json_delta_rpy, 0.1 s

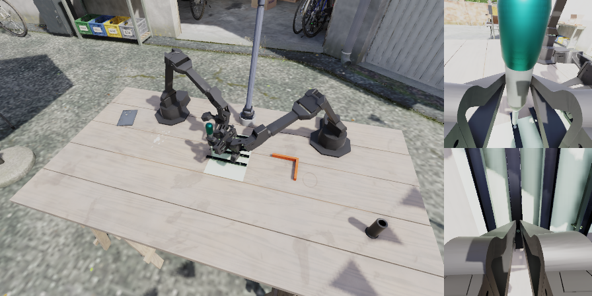R 196 -92 792, 0 -1 -100, 100 0 0, 5. L 346 -108 925, -27 -93 -26, -96 28 0, 29. Camera 1066 196 1683, -64 -22 -73, -29 96 -3

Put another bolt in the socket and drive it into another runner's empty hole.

{"left": {"position": {"x": -0.1, "y": 0.0, "z": 0.3}, "grip": 0.29}}
